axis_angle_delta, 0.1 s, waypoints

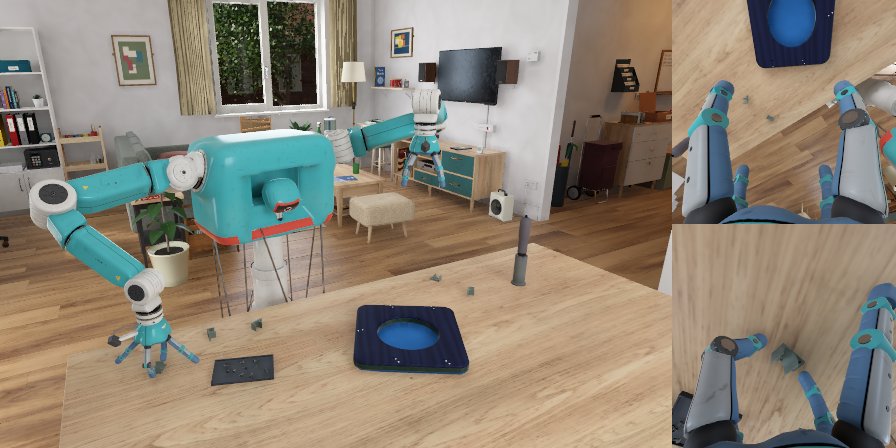R 264 -459 19, 0 0 -100, -79 61 0, 52, tips 0 -33 123, 96 0 108, 0 33 123, -96 0 108. L 420 291 403, -1 0 -100, 0 -100 0, 126, tips 0 73 123, 73 0 123, 0 -73 123, -73 0 123. Base. Camera 1311 -671 703, -77 56 -32, 59 80 -2

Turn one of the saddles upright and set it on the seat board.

right position: 0.0 0.0 0.0; gripper: 4.8; thumb: 0.0 0.4 0.0; index: -0.1 0.0 0.0; middle: 0.0 -0.4 0.0; ring: 0.1 0.0 0.0
left position: 0.0 -0.1 0.0; rotation: 0.29 -0.46 -0.84 0.4
base: 0.0 0.0 0.0
